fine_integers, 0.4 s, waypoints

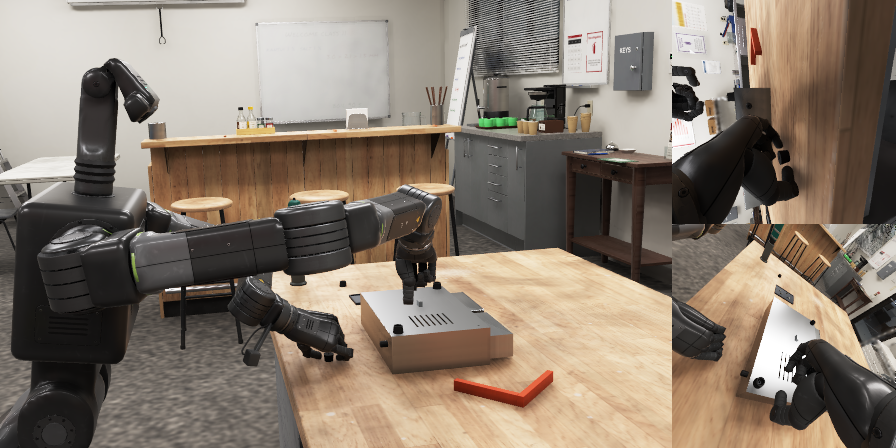R 593 29 897, -1 0 -100, 25 97 -1, 17, tips 17 24 106, 17 69 107, 6 43 74, -10 40 66, -21 39 59. L 456 131 762, 35 61 -71, -87 50 0, 17, tips 17 -24 107, 17 -69 107, 7 -44 74, -10 -40 66, -21 -39 59. Base. Camera 242 -1257 1303, 17 97 -19, 98 -18 -4
59287,2911,89704,-4016,-31105,79,1732,1653,2406,10636,1696,6948,10748,633,4328,7431,-1013,4014,6595,-2091,3873,5917,45649,13069,76235,-12138,20918,5034,1710,1730,-2441,10668,1698,-6943,10739,655,-4359,7377,-983,-4004,6606,-2146,-3929,5941,0,0,0

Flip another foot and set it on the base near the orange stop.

59290,2899,89706,-4016,-31107,86,1790,1647,2400,10635,1691,6953,10743,635,4327,7408,-1014,4038,6561,-2128,3915,5852,45658,13067,76252,-12141,20917,5027,892,1731,-2932,10668,1703,-6750,10774,657,-4373,7341,-986,-4006,6616,-2127,-3946,5932,7,-1,1
